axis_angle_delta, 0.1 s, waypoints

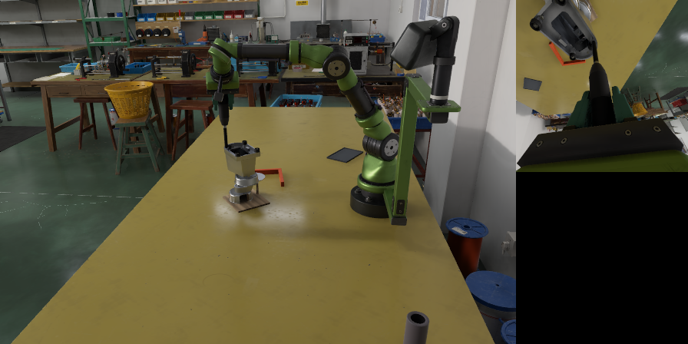R 495 -7 337, 17 -55 -81, 96 27 2, 37. Camera 173 1244 648, 16 -91 -39, -99 -16 -4

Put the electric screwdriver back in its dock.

position: -0.1 0.1 -0.6; rotation: 0.42 0.91 0.09 0.6; gripper: 0.0
